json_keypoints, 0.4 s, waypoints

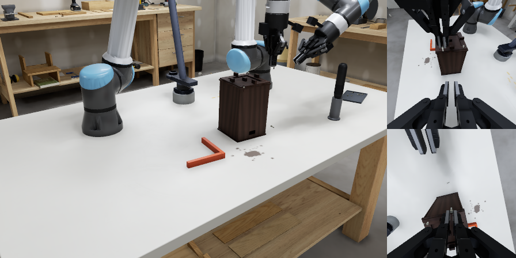R 445 55 269, 0 0 -100, 92 -38 0, 6. L 462 189 257, -24 -73 -63, -96 29 3, 10. Camera 1212 -871 544, -72 55 -42, 61 79 0
{"right": {"points": [445.4, 54.8, 389.1, 433.4, 60.0, 269.1, 457.3, 50.2, 269.0]}, "left": {"points": [490.8, 277.0, 332.7, 447.2, 193.3, 257.1, 475.9, 184.4, 256.3]}}

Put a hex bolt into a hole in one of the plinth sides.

{"right": {"points": [449.9, 10.3, 368.3, 437.6, 16.6, 248.3, 462.1, 4.9, 248.3]}, "left": {"points": [480.4, 360.7, 338.1, 442.6, 289.0, 248.3, 472.0, 283.4, 245.4]}}
